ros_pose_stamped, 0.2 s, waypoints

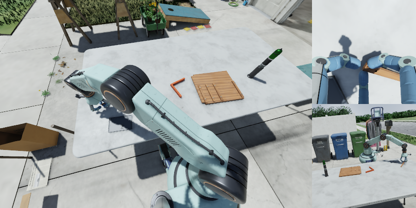R 436 467 28, 0 0 -100, 70 -72 0, 16, tips 0 -15 131, 14 7 131, -15 8 131. Base. Head -14 62. Camera 41 195 650, 46 -11 -88, -24 -97 0
pose: {position: {x: 0.4356, y: 0.4668, z: 0.0280}, orientation: {x: -0.927, y: -0.376, z: -0.001, w: 0.002}}
gripper: {position: 0.0161}
thumb: {thumb_x: 0.0000, thumb_y: -0.0154, thumb_z: 0.1311}
index: {index_x: 0.0144, index_y: 0.0073, index_z: 0.1312}
middle: {middle_x: -0.0148, middle_y: 0.0077, middle_z: 0.1314}
base: {forward: 0.0000, left: 0.0000, turn_left: 0.000}
head: {pan: -0.245, tilt: 1.081}

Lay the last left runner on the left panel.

pose: {position: {x: 0.4344, y: 0.4660, z: 0.0630}, orientation: {x: -0.927, y: -0.376, z: 0.000, w: 0.001}}
gripper: {position: 0.0135}
thumb: {thumb_x: 0.0000, thumb_y: -0.0158, thumb_z: 0.1309}
index: {index_x: 0.0127, index_y: 0.0073, index_z: 0.1307}
middle: {middle_x: -0.0132, middle_y: 0.0075, middle_z: 0.1309}
base: {forward: -0.0002, left: 0.0000, turn_left: 0.000}
head: {pan: -0.247, tilt: 1.079}
